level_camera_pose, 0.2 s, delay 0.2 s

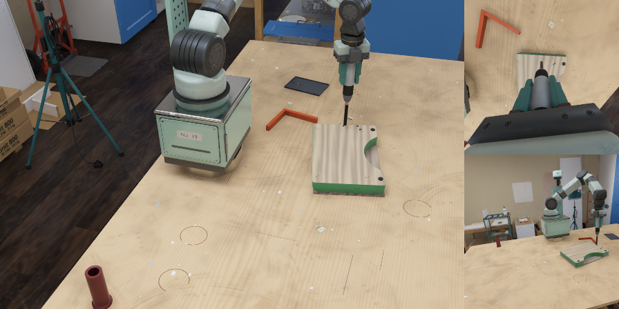R 322 768 1437, 1 100 0, 99 -1 12, 32. Camera 1749, -3 58 81, 100 5 0
R580692609501600500599499512032

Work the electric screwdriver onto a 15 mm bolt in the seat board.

R580693611501600500599499512000
